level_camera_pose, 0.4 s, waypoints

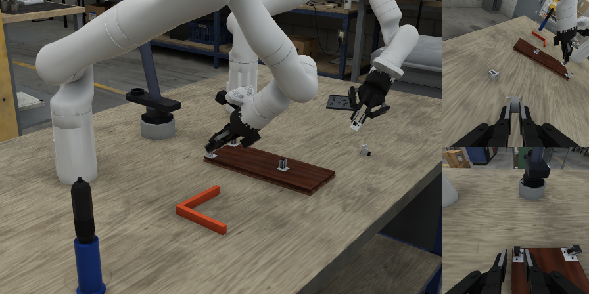R -6 513 1260, -58 68 45, 61 0 79, 27. L 400 504 1451, -51 59 -63, -86 -40 32, 12. Camera 571, 0 38 92, 100 -1 0
R498628565442568545561500579027 L600626613449559437414460532012

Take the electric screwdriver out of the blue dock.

R495617551447574541570512570067 L595623602449557436427431497000
